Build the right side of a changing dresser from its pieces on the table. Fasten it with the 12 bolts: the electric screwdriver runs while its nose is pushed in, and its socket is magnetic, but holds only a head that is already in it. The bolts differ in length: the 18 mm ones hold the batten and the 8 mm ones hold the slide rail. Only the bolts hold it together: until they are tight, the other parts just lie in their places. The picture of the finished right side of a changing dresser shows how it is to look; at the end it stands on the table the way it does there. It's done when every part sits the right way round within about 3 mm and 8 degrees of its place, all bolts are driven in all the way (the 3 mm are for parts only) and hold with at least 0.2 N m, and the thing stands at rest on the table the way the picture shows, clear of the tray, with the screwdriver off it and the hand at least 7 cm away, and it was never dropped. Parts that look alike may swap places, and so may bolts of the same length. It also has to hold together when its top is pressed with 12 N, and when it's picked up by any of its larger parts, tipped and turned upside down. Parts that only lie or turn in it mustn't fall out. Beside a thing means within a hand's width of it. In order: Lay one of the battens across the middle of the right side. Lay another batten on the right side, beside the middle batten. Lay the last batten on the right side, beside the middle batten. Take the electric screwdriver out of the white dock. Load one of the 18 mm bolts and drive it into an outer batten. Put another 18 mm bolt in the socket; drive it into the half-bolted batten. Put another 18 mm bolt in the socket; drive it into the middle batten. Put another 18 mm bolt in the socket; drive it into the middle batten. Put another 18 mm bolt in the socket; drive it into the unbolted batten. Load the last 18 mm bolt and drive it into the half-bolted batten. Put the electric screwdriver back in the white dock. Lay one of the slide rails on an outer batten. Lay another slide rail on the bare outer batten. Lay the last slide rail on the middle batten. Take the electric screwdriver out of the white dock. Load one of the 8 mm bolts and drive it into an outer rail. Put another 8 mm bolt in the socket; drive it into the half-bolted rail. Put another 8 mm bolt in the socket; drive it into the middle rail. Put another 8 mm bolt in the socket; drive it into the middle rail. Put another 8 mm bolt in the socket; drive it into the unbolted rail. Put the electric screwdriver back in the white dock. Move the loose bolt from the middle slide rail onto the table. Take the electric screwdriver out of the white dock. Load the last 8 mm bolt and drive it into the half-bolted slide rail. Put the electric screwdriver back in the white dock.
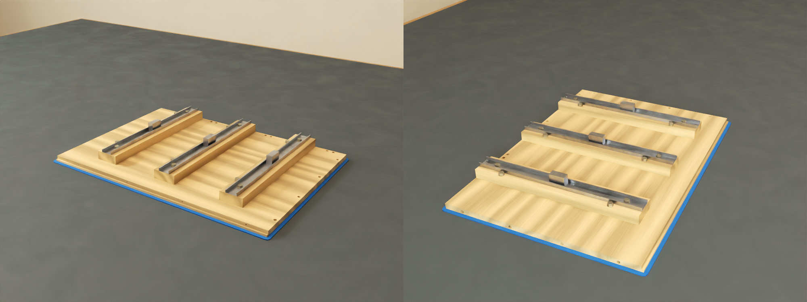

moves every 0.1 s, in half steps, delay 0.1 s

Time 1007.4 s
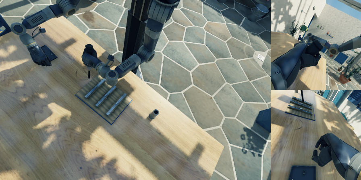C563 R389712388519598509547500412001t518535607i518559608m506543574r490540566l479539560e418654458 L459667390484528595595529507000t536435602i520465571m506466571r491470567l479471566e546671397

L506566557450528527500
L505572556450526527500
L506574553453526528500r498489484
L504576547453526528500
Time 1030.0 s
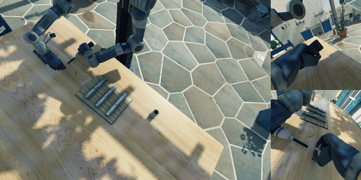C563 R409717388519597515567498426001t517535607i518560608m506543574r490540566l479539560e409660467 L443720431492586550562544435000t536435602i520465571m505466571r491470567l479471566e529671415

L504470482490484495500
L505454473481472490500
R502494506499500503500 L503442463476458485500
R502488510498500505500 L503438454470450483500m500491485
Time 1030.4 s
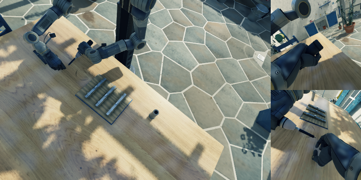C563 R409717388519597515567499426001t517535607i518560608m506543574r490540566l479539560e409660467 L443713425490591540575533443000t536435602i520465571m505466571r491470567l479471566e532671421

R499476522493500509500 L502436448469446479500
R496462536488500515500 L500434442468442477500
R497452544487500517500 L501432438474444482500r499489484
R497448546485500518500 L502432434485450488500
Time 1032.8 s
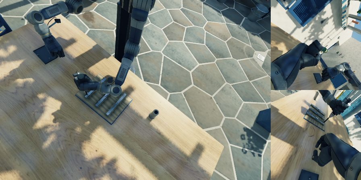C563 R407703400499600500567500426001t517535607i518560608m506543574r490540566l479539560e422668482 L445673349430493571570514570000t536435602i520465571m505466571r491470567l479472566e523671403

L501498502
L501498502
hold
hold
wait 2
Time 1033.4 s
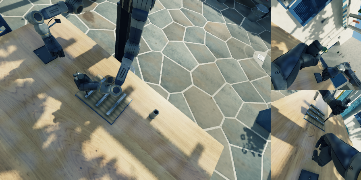C563 R407703400499600500567500426001t517535607i518560608m506543574r490540566l479539560e422668482 L445673349430493571570513570000t536435602i520465571m505466571r491470567l479472566e523671403

Lm500491487
hold
Lr499489485
hold
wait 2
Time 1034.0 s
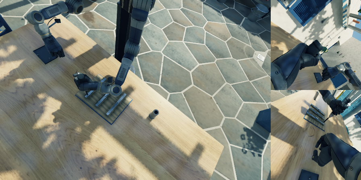C563 R407703400499600500567500426001t517535607i518560608m506543574r490540566l479539560e422668482 L445673349430493571570513570000t536435602i520465571m506466571r491470567l479472566e523671403

Lt497492495
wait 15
Lt498492495
hold
hold
hold
hold
hold
hold
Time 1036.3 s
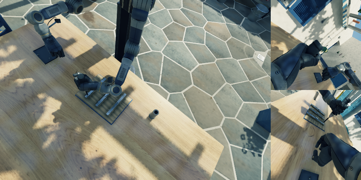C563 R407703400499600500567500426001t517535607i518560608m506543574r490540566l479539560e422668482 L445673349430493571570513570000t536435602i520465571m506466571r491470567l479472566e523671403

hold
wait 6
L501502504
L503504503
L503506503
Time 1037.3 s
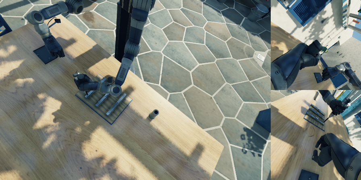C563 R407703400499600500567500426001t517535607i518560608m506543574r490540566l479539560e422668482 L445674349430493571570513570000t536435602i520465571m506466571r491470567l479472566e523671403

L503506501
L501506502
L501504502
L501502502
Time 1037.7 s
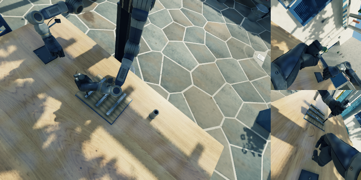C563 R407703400499600500567500426001t517535607i518560608m506543574r490540566l479539560e422668482 L446675349430493571570513570000t536435602i520465571m506466571r491470567l479471566e523670403

L501500502
L501500502497500499500
L501500504t497493496
L501500504
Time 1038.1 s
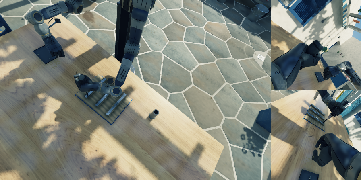C563 R407703400499600500567500426001t517535607i518560608m506543574r490540566l479539560e422668482 L446676349430494571570514570000t536435602i520465571m506466571r491470567l479471566e523670403

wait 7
Ll500488479
hold
hold
Lt498492495
Ll499488479
hold
hold
hold
L500500500m500490487
hold
L498500501
hold
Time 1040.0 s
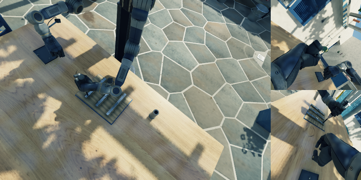C563 R407703400499600500567500426001t517535607i518560608m506543574r490540566l479539560e422668482 L445677349430494571570514570000t536435602i520465571m506466571r491470567l479471566e523670403

hold
Ll498488480
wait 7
Ll499488479
hold
hold
Li502492485
hold
hold
Lm499491487
L501500502
L499500503r498489485
hold
hold
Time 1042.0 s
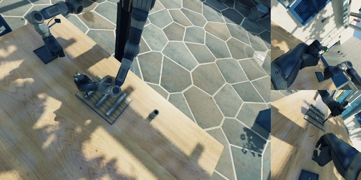C563 R407703400499600500567500426001t517535607i518560608m506543574r490540566l479539560e422668482 L445677349430495571570513570000t536435602i520465571m505466571r491470567l479472566e523670403

L501498502t497492495m500491487
Lr499489485
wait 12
Lm500491486
L501502502l499488480
L501506502
L499508503
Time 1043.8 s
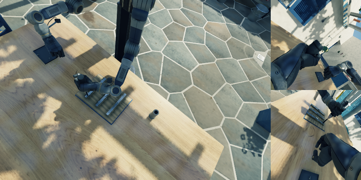C563 R407703400499600500567500426001t517535607i518560608m506543574r490540566l479539560e422668482 L445677349430495571570513570000t536435602i520465571m505466571r491470567l479471566e523670403

L499508503
hold
hold
L501506502r499489485
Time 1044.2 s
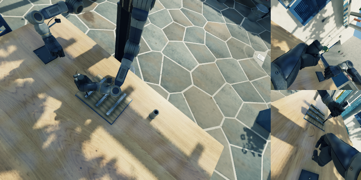C563 R407703400499600500567500426001t517535607i518560608m506543574r490540566l479539560e422668482 L445678349430495571570513570000t536435602i520465571m505466571r491470567l479471566e523670403

hold
hold
Lt498493495
hold
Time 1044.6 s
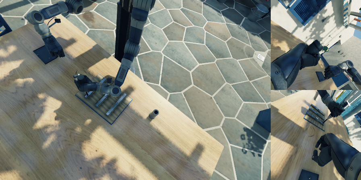C563 R407703400499600500567500426001t517535607i518560608m506543574r490540566l479539560e422668482 L445678349430495571570513570000t536435602i520465571m505466571r491470567l479471566e523670403

hold
hold
L501506502
hold
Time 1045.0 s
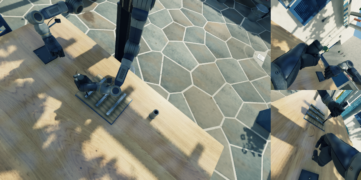C563 R407703400499600500567500426001t517535607i518560608m506543574r490540566l479539560e422668482 L445678349430495571570513570000t536434601i520465571m505466571r491470567l479471566e523670403

hold
hold
hold
hold
